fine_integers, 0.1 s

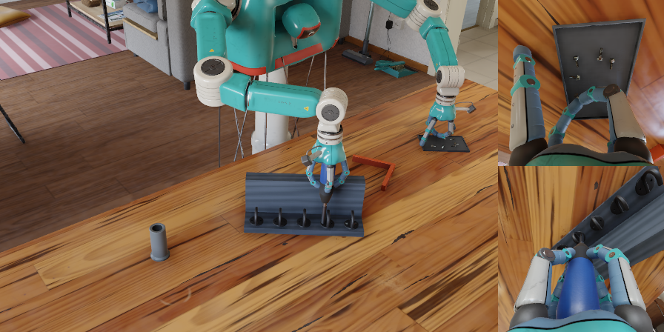R 524 -336 907, 1 1 -100, -75 66 0, 28, tips 0 -20 123, 20 0 122, 0 21 123, -22 0 122. L 479 297 776, 0 0 -100, 100 -9 0, 0, tips 0 5 111, 86 0 117, 0 -6 111, -83 0 118. Base. Camera 1240 -1269 1702, -62 57 -54, 68 73 0
52441,-33642,90721,-12822,28520,18,2800,0,-2023,12301,1983,0,12229,0,2116,12261,-2164,0,12206,47867,29695,77631,-23158,-21224,39,0,0,545,11066,8589,0,11694,0,-575,11073,-8322,0,11837,0,0,0

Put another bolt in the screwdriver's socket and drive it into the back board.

52417,-33664,90498,-12820,28520,32,1324,100,1181,10100,-2119,100,8826,300,-2085,8772,1836,100,8903,47873,29650,77957,-23161,-21220,39,0,0,245,10849,8626,0,11681,0,-95,10758,-8059,0,11938,9,-2,2
